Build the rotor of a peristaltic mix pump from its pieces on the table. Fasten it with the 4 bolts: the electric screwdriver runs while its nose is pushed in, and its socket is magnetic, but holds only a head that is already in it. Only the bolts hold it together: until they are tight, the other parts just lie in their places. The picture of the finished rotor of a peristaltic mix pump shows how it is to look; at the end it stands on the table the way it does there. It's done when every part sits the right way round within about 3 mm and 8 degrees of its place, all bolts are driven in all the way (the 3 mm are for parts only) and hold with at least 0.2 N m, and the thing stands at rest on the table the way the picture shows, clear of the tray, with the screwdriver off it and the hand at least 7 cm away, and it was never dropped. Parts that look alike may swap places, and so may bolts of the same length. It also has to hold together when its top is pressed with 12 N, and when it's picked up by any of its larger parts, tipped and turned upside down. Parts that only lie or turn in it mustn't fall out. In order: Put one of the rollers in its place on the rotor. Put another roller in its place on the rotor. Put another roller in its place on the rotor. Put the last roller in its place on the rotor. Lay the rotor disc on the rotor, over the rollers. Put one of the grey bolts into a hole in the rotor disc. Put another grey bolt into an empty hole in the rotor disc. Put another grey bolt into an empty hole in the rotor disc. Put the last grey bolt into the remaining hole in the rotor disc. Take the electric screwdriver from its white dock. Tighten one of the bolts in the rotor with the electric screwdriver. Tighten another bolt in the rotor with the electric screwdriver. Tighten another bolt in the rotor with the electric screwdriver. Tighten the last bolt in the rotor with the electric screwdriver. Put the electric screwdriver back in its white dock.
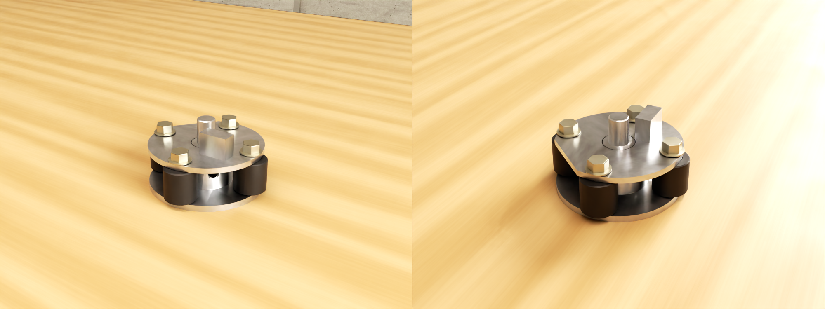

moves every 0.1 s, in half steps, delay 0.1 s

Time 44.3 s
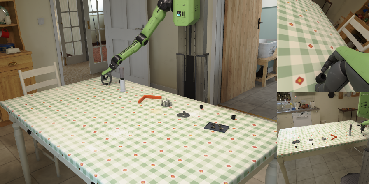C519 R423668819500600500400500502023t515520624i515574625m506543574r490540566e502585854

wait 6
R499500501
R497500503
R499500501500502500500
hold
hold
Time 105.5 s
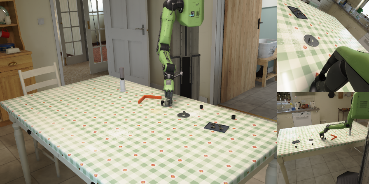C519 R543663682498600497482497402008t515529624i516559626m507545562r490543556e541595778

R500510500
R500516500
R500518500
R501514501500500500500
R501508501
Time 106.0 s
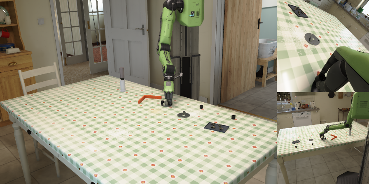C519 R543666682499600497483497402008t515529624i516559626m507545562r490543556e541595777

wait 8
Rt501510497i501491497
Rt500502499i500498499
Rt500499500i500501500
Rt500497500i500502500
Rt500496500i500503500
Rt500495500i499506500m500500501r500499501
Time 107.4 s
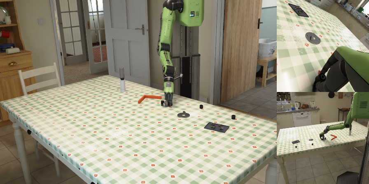C519 R543667682499600497483497402012t515527624i515562626m507545562r490543556e542595777

Rt500497500i499507499m500499505r500498505
Rt501500500m500499504r500499505
Ri500502500m500499507r500499505
Rm500500504r500499505
Rt500501500m500501504r500499505
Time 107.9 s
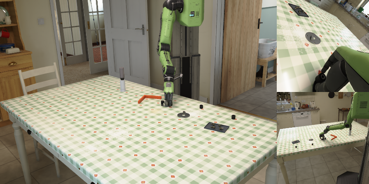C519 R543667683499600497483497402017t515524624i515570625m507544570r490541563e542595777

Rm500500502
Rm500500502
Rm499500502
hold
Rm500500502
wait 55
R500498500
R500482500
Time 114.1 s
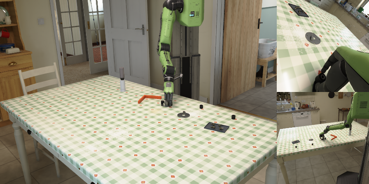C519 R543667682499600497483497402017t515525624i515569626m506544574r490540566e542595777

R497462500500504500500t500496500i500503500
R486448509500510500500t500488500i500512500
R472444521499514499500t500485500i500514500
R447456538500522497500
R429472554500528497500
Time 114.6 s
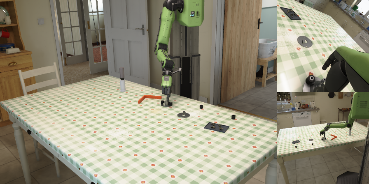C519 R538655685499600497475496403035t515512624i515582626m506544574r490540566e537596782

R421488563503530497500
R421496568503532497500
R424498571501532499500
R427500574503530500500
R428498573504530501500
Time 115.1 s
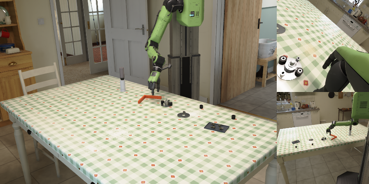C519 R518653703501600498448499415040t515509624i515584626m506544574r490540566e520592796

R434498570504530501500
R448498555501524501500
R466498536501516501500
R483498517
R494498506
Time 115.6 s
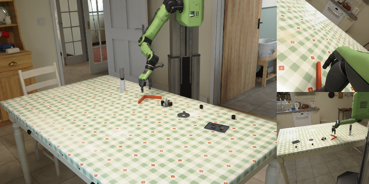C519 R504652718500600500431500428040t515509624i515584626m506544574r490540566e507584806

hold
hold
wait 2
R504500496 B501500506
R514500488500496500500 B504500518
R526498475501492499500 B508500533
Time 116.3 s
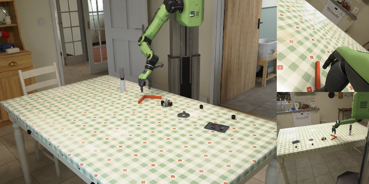C519 R504652717500600500431500427040t515509624i515584626m506544574r490540566e507584806

R539498465501490499500 B511500546
R546498463501488499500 B514501556
R545498471501488499500 B516501565
R538498478501490499500 B517501570
R529500487501492499500 B517501574
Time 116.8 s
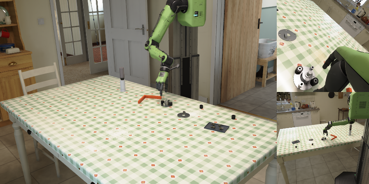C519 R537652691501600501454502411040t515509624i515584626m506544574r490540566e522589780

R521500492 B518501575
R511498497 B518501573
R503498500 B516501567
R490500504499502499500 B514501560
R475500506497506500500 B512501549
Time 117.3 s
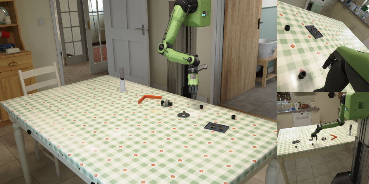C519 R584652670501600503483503402040t515509624i515584626m506544574r490540566e544590752

R462498508499508501500 B509501537
R454500508499510501500 B506500524
R448502508497512500500 B503500510
R445502508497512500500
R454500508499510501500
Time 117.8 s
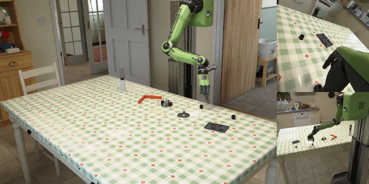C519 R595652666500600501487501401040t515509624i515584626m506544574r490540566e547587743

R470500505499506501500
R487500502
R497500500
R499500499
hold
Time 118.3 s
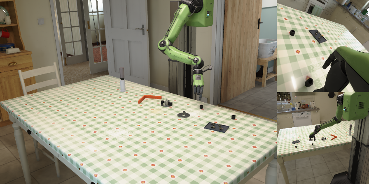C519 R588652667500600500482500402040t515509624i515584626m506544574r490540566e542584743

hold
hold
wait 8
R500502500t500505500i500497500
R503510500500494500500t500507500i500491500
R507522498500488500500i500495500
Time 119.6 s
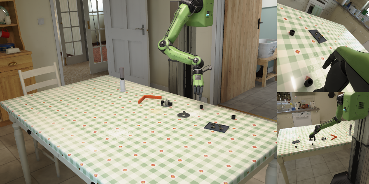C519 R587652667500600500482500402038t515510624i515583626m506544574r490540566e542584743

R508534497500484500500t500504500i500495500
R510544496500482500500t500503500i500497500
R507544496500482500500t500503500
R504538498500486500500t500505500i500492499
R501532501500490500500t501515498i502484497m500500497r500500497
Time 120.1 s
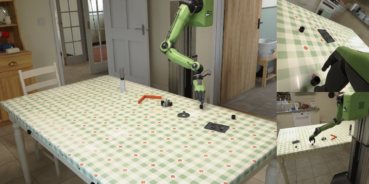C519 R590662666500600500496500400027t515518624i515575626m506544574r490540566e546587744

R501528501500492500500t500501500i500501500m500500501r500500501
R500516500t500496501m500500501r500500501
hold
R500500500
Rt500499500
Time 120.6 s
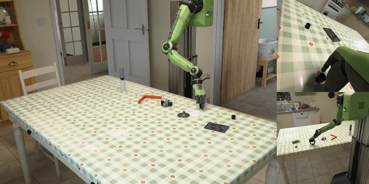C519 R590668666499600500502500400024t515520625i515574625m507544574r490540566e549589745

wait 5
Rt500506500i500495500
hold
Rt500506500i500495500
Rt500505500i500495500
Rt500505500i500495500
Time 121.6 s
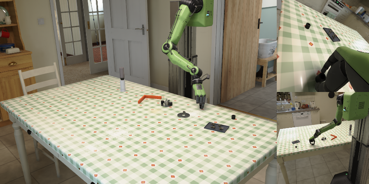C519 R590668666499600500502500400015t515526625i515569626m507544574r490540566e549589745

Rt500505500i500494500
Rt499505500i500494500
Rt499505500i500494500
Rt501505498i501495498
Rt502510496i502490496m500500497r500500497
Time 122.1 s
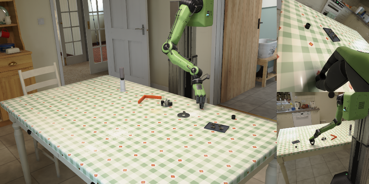C519 R590668666499600500502500400008t515530625i515563626m507544574r490540566e549589745

Rt502515495i503486495
Rm500500497r500500497
Rt501514496m500500497r500500497
Rm500500497
Rm500500497r500500497
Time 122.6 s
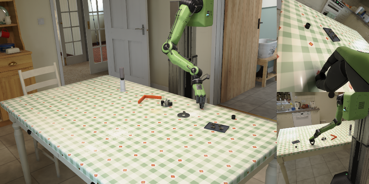C519 R590668666499600500502500400007t515532624i517562625m507544570r490541562e549589745

Rm500500497r500501497
Rm500500497
Rm500500497r500501497
Rm500500497
Rt502513496r500501498
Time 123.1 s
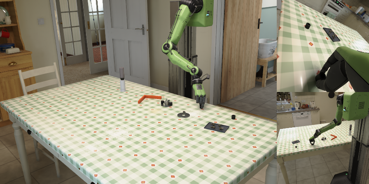C519 R590668666499600500502500400007t515532624i517562625m507544565r490542557e549589745

Rm500501498
Rr500501499
hold
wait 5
Rt502513496
hold
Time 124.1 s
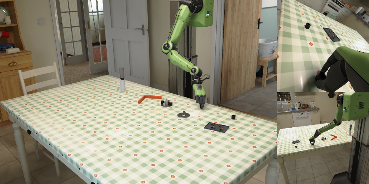C519 R590668666499600500502500400007t516532624i517562625m507545563r490543555e549589745

hold
hold
Ri501486495
hold
hold
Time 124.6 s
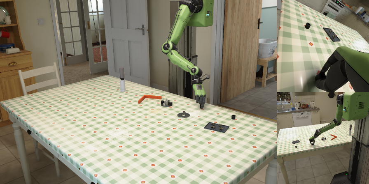C519 R590668666499600500502500400007t516532624i516562625m507545563r490543555e549589745

Ri502487496
hold
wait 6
Rt500513496
hold
hold
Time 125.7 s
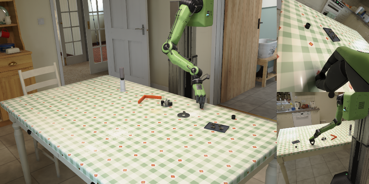C519 R590668666499600500502500400007t516532624i515562625m507545562r490543555e549589745

hold
hold
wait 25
R501490501500502500500
R500474503500508500500
R494458503497506500500
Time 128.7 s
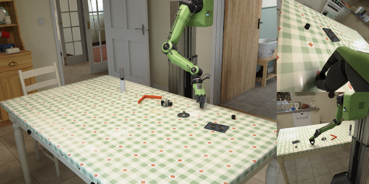C519 R590666666500600500501500400007t516532624i515562625m507545562r490543555e549588745

R487448502494498500500
R480456503490488499500
R477470503487476499500
R472484506487470499500
R471492511490468499500
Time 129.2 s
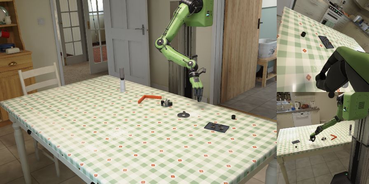C519 R585655667501600492512492401007t516532624i515562625m507545562r490543555e537581745

R469498512491466497500
R468500514491466497500
R465500516493466499500
R464500518496466499500
R459500519496466499500
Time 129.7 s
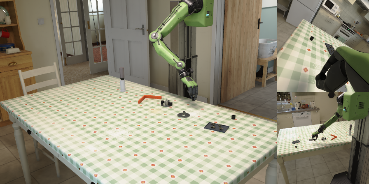C519 R576655670506599485542484410007t516532624i515562625m507545562r490543555e525570744

R458500521497466497500
R457500525497466497500t500513496
R455498529497466497500
R450496532498466496500i502486495
R446494537498466496500t501513496
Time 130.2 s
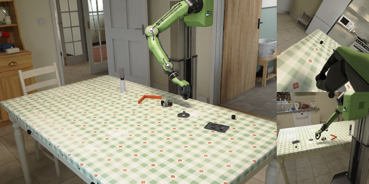C519 R565655676513598485567480429007t515532624i515562625m507545562r490543555e519560742

R442492541497466497500
R437490543497466497500i502487496
R433492547496470499500
R433498553496474499500
R443500548494482500500
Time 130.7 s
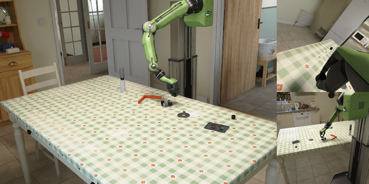C519 R548653688519597487585477453007t515531624i515562625m507545562r490543555e515552742

R460504536496490502500
R479504522499496501500
hold
Rt502513496
hold
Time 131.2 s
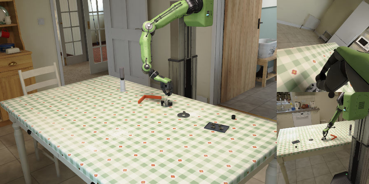C519 R540654694520597486588476459007t515531624i515562625m507545562r490543555e513552745

hold
Rt501513496
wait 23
R499500501
R499504501500504500500
R499512501501510499500
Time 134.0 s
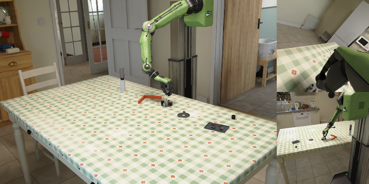C519 R540654694520597486588476459007t516531624i515562625m507545562r490543555e513552745

R497518500504516498500
R496524502504520498500
R496522502504518498500
R499516501503514500500
R497510500501508501500
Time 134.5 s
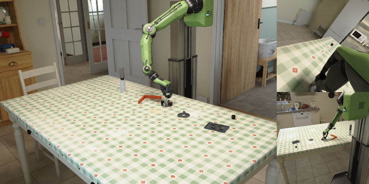C519 R540659695520597486581476447007t516531624i515562625m507545562r490543555e515557749

hold
hold
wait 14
R500502500500502500500
R501504499501504499500
R503506500501504499500
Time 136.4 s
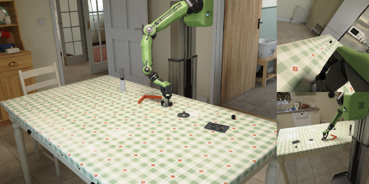C519 R539660695519597486579477443007t516531624i515562625m507545562r490543555e515558749

R503506500500504500500
R501506499500504500500
R501504499500504500500t500513496
R503502500
R504502498500502500500
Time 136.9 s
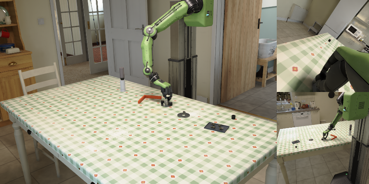C519 R540662694519597486577477440007t515532624i515562625m507545562r490543555e516560750

R504502498503502503500t501513496
R504500498504502507500
R504500498506504511500
R504502498507504513500
R504500498506506511500
